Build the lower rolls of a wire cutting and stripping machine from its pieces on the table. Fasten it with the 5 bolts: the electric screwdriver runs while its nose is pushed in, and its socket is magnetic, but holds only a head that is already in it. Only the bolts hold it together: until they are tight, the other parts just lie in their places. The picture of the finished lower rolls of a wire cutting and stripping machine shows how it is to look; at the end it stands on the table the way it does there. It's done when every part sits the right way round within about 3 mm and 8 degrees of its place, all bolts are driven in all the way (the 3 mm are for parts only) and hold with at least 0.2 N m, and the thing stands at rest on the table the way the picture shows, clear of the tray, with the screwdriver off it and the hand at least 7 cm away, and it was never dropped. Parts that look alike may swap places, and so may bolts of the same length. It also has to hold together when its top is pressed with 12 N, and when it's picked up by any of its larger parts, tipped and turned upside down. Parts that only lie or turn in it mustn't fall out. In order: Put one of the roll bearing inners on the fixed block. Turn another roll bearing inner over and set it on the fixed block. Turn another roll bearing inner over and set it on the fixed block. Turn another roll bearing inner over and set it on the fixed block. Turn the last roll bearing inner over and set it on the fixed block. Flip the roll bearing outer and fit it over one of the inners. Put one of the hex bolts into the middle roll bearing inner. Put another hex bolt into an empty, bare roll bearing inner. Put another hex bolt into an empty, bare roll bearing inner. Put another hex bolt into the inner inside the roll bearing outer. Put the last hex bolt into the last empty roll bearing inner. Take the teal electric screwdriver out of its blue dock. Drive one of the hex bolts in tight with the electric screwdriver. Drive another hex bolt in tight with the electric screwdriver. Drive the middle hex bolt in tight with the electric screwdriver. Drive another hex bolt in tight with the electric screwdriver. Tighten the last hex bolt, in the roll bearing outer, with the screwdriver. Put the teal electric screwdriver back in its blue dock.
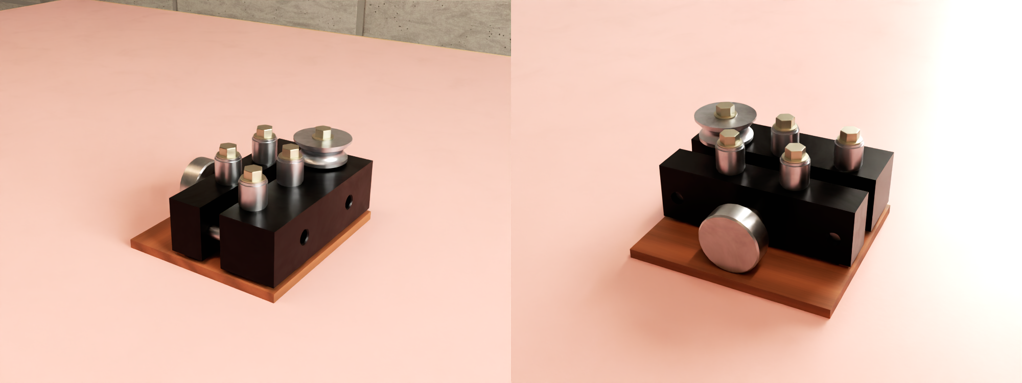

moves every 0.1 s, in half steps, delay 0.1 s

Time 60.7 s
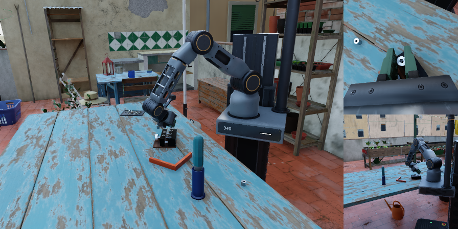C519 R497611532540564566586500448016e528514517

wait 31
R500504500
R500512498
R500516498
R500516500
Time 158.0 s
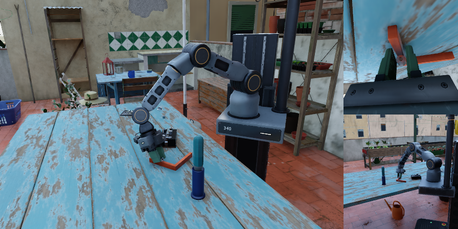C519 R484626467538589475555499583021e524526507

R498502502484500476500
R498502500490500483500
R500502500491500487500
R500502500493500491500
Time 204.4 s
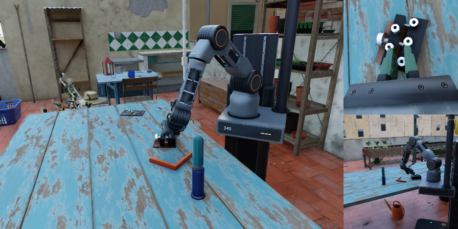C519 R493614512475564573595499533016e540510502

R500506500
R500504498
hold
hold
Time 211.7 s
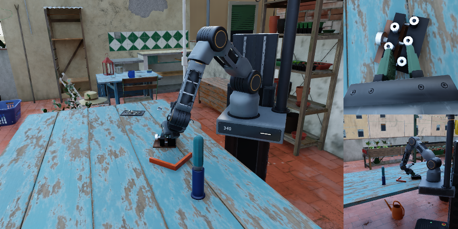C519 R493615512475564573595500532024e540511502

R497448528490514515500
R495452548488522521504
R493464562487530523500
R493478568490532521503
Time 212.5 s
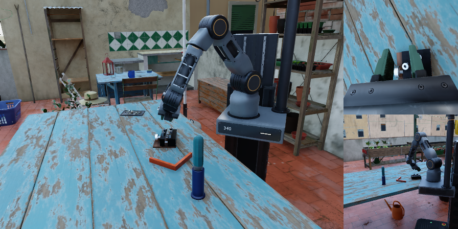C519 R490603533484568571596527496031e543500517

R494504560492532521500
R494504558494532521504
R494502558494532521500
R496502556494532521500
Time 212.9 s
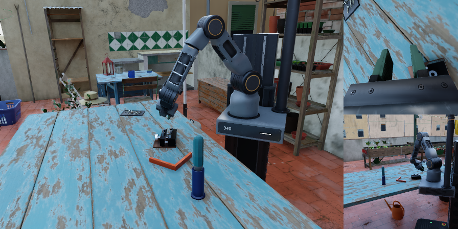C519 R489604546489570571587541472035e541499524

R498502556493532523500
R496504556493532523504
R494502556495532524500
R492502555495532524500
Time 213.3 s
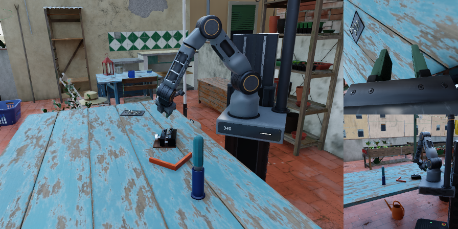C519 R488604558494572569570552451039e540499530

R496502556495532524500
R496502554495530524504
R494502554495530524500
R492502553495530524500
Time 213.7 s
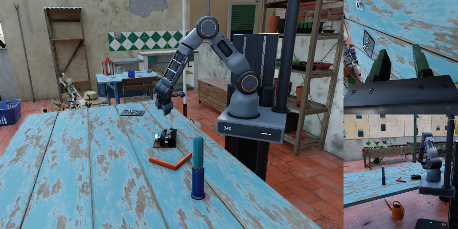C519 R487605569497574567547560436043e539500536

R492502555495532526500
R492502553497532526504
R492502551497530526500
R492504551497530526500
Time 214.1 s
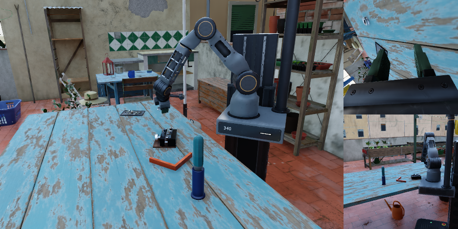C519 R485605580498575566520565426047e538501542

R494504554497530524500
R492502553497530524504
R494502556497530526500
R494500556497530528500
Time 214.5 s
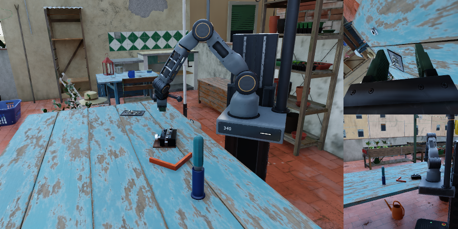C519 R484606591499577564492564424051e537502548

R492502557499530526500
R490502555499530526503
R492502557499530526500
R494500560499530526500
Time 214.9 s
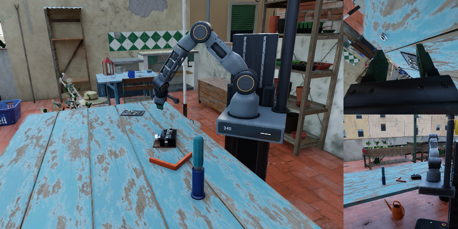C519 R482607603498577563463559428054e536504554

R494502560499528526500
R492502557499528528500
R492502559501528528500
R491502561501528528500
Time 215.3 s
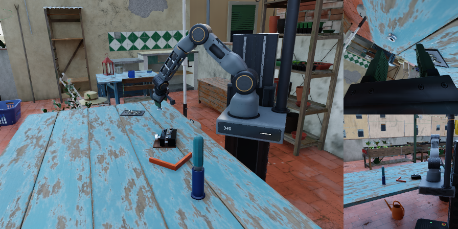C519 R480607616496577563438548438054e535507560

R493502564501528528500
R493502566499528528500
R491500567501528528500
R488500569501528528500
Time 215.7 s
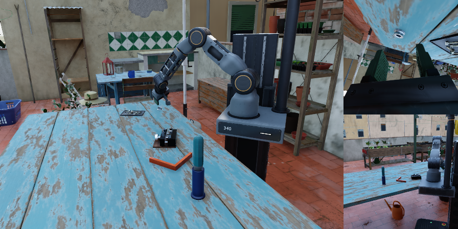C519 R479608629494576564419534453054e535510567

R490502569501526528500
R492506574503526528500
R490514575503526530500
R488524575501526528500
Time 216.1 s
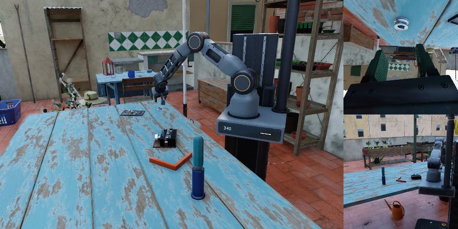C519 R476609644492574567406516470054e534516574

R489540563500522522500
R491546543500516516500
R496542522499508510500
R499530508
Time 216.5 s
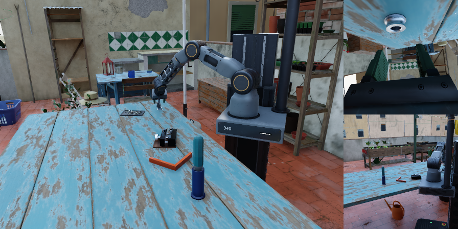C519 R474617656490573568401501485054e532526581

hold
R500504498
hold
hold
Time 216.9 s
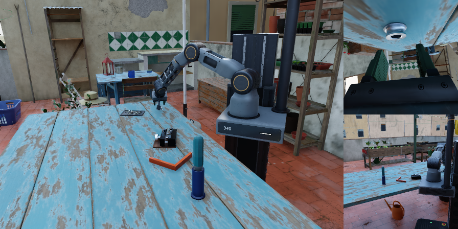C519 R475620656490573567401500485054e531529583

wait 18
R500504500500500500496
R502518502
R504528504
R504528502500500500506
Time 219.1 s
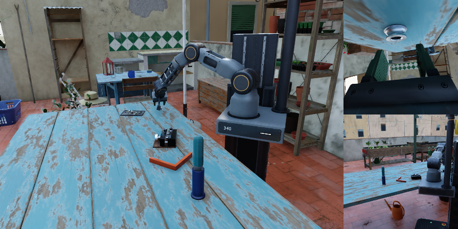C519 R475621656490573567401500485054e531530583

R502522500
R500514500
R500508500
hold
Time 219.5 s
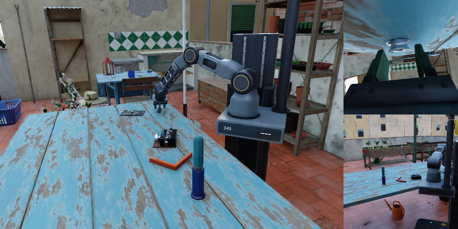C519 R475626657490573567401500485050e530533584

hold
R500500500500500500475
hold
hold
hold
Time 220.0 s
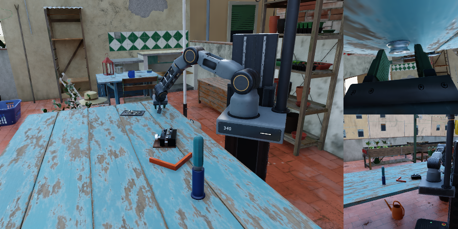C519 R475626657490573567401501485044e530534584

hold
hold
hold
hold
R500500500500500500490
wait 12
R500498500
R500482500
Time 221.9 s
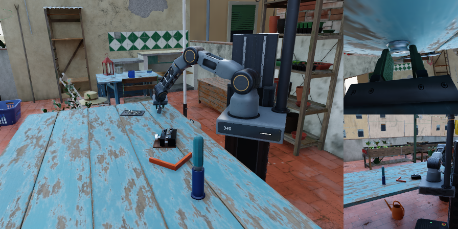C519 R475626657490573567401501485033e530534584

R498460500
R502434486494498495500
R503420468487496493500
R503426438483494490500
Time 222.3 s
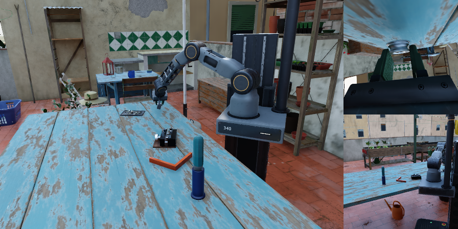C519 R475617655491575565401502484033e531528582

R503448414481492488500
R501470396481492486500
R500484387479492486500
R498496385477492485500
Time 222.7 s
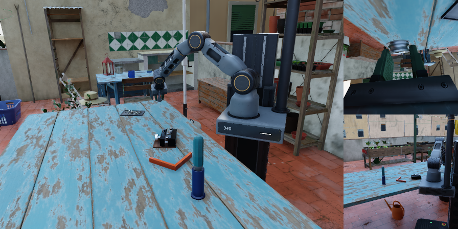C519 R476607637494583555403508478033e535515574

R498502385475492485500
R500502385475490485500
R500500385475490485500
R500502385474490483500
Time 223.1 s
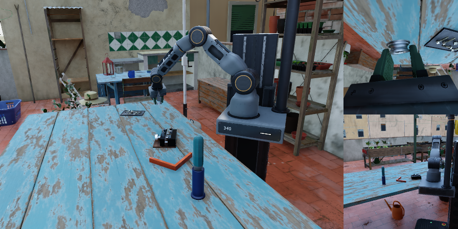C519 R476607614500591541406513470033e535509565

R502506386472490483500
R502506386472488483500
R502502388472488483500
R502502386472490481500
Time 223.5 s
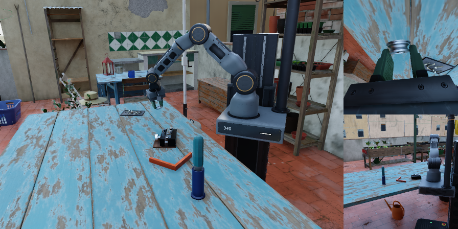C519 R476607591509597523410518460033e535506558

R503502384472490481500
R505500384470488481500
R504500388470488483500
R506500388470488483500
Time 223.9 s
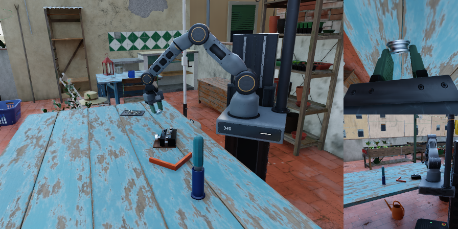C519 R477607567521598505416520449033e533506551

R506500386470490481500
R504498386472490481500
R503498384472488483500
R505500384472488483500
